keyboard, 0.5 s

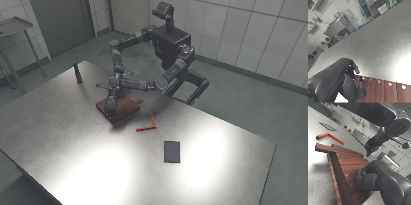R -253 1021 1148, -1 93 -36, -7 -36 -93, 0, tips 34 68 98, 21 43 63, 5 40 64, -10 38 59, -22 37 55. L -284 991 949, 0 100 0, 19 0 98, 13, tips 18 -27 107, 18 -67 108, 6 -44 74, -10 -40 65, -22 -39 59. Base. Camera 1059, 0 68 73, 100 -1 0

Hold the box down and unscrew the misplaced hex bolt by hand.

L> r8 w5 e19 x1 ring 0 0 1
